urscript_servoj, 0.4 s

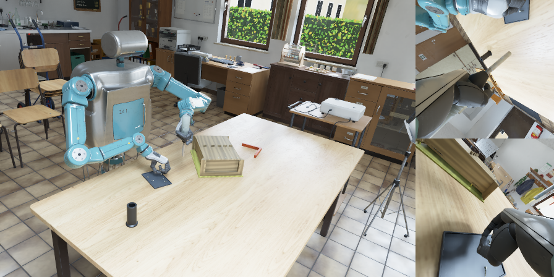R joints 39 27 -77 118 2 -69 51, 385 -4 21, 12 4 -99, 83 55 12, 0, tips 17 39 106, 19 51 108, 7 44 66. L joints 68 35 -67 118 37 -46 -59, 550 11 265, 94 -18 -29, 27 92 30, 0, tips 37 -65 101, 20 -34 72, 5 -34 71. Torso joints 290. Base. Camera 1308 -997 841, -51 76 -40, 80 59 10
servoj([0.6779, 0.4740, -1.3373, 2.0571, 0.0325, -1.2026, 0.8855]) # right
rq_move(255) # right
set_thumb([0.017, 0.039, 0.106]) # right
set_index([0.019, 0.051, 0.108]) # right
set_middle([0.007, 0.044, 0.066]) # right
servoj([1.1786, 0.6124, -1.1693, 2.0564, 0.6430, -0.8029, -1.0300]) # left
rq_move(255) # left
set_thumb([0.037, -0.065, 0.101]) # left
set_index([0.020, -0.034, 0.072]) # left
set_middle([0.005, -0.034, 0.071]) # left
set_torso([0.290])
set_base([0.000, 0.000, 0.0000])

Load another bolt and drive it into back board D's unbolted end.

servoj([0.8063, 0.5083, -1.4636, 2.0261, -0.0802, -1.0035, 0.6611]) # right
set_thumb([0.018, 0.040, 0.105]) # right
set_index([0.019, 0.049, 0.107]) # right
servoj([1.1816, 0.6124, -1.1689, 2.0566, 0.6503, -0.8071, -1.0287]) # left
set_thumb([0.034, -0.069, 0.100]) # left
set_index([0.022, -0.044, 0.055]) # left
set_middle([0.006, -0.042, 0.054]) # left
set_base([0.000, 0.000, -0.0002])
